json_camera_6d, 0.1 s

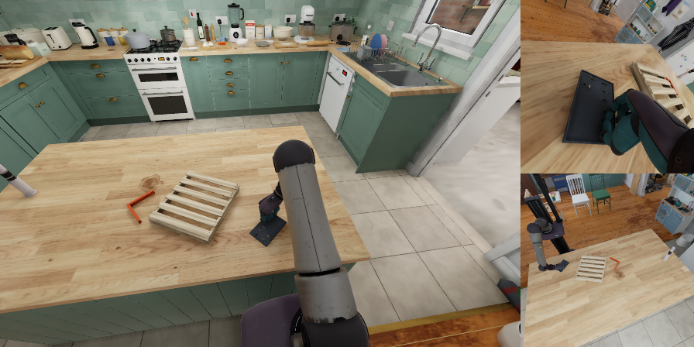R 39 211 927, -2 71 70, -86 34 -37, 0, tips 18 39 107, 19 52 108, 7 44 67, -10 41 60, -21 40 55. Base. Camera 807, 0 -70 -71
{"arm": {"position": [0.039, 0.211, 0.927], "rotation": [0.504, 0.616, -0.606, -0.864, 0.340, -0.373], "gripper": 0.000, "thumb": [0.018, 0.039, 0.107], "index": [0.019, 0.052, 0.108], "middle": [0.007, 0.044, 0.067], "ring": [-0.010, 0.041, 0.060], "little": [-0.021, 0.040, 0.055]}, "base": [0.000, 0.000, 0.000]}

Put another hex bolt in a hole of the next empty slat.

{"arm": {"position": [0.039, 0.205, 0.921], "rotation": [0.504, 0.616, -0.605, -0.864, 0.340, -0.373], "gripper": 0.000, "thumb": [0.018, 0.041, 0.105], "index": [0.020, 0.049, 0.106], "middle": [0.007, 0.044, 0.067], "ring": [-0.011, 0.041, 0.060], "little": [-0.021, 0.040, 0.055]}, "base": [0.000, 0.000, 0.000]}
